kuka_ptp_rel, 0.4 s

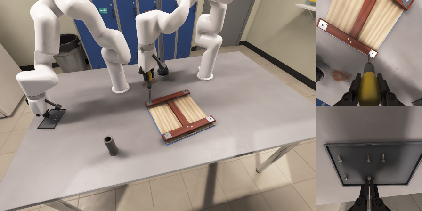R joints -36 19 -29 138 -1 15 -138, 238 -770 31, -6 -23 -97, 97 -25 0, 2. L joints 55 10 11 105 -1 65 109, 279 -146 224, -1 -1 -100, 67 -74 0, 34. Camera 940 -231 658, -69 14 -71, 22 98 -2

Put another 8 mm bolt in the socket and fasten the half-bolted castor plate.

R: PTP_REL {A1 3.42, A2 -5.69, A3 -3.02, A4 0.71, A5 -4.04, A6 5.47, A7 2.65}
R: GRIP(0.0)
L: PTP_REL {A1 0.08, A2 0.11, A3 0.06, A4 0.18, A5 -0.04, A6 -0.29, A7 0.16}
L: GRIP(0.0)
